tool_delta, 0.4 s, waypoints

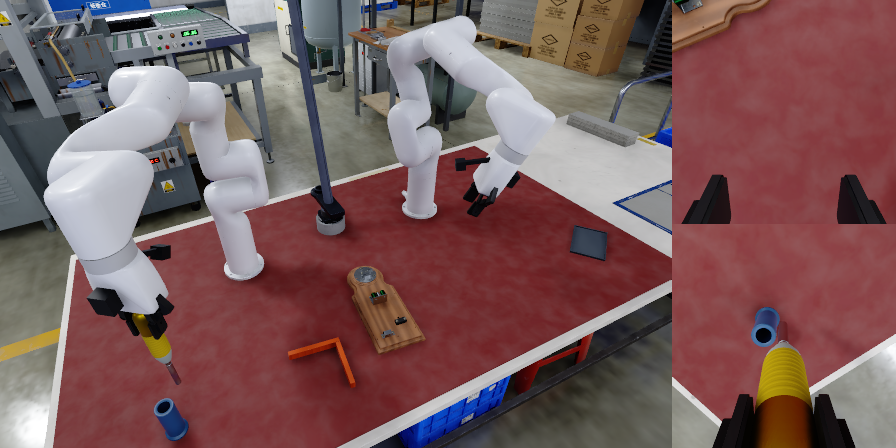R -359 530 450, 1 100 0, 97 -1 -22, 34. L 336 618 896, -42 91 3, 10 1 100, 60. Camera 858, -3 60 80, 100 6 0

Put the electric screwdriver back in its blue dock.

R468470538500500502487 L500500500
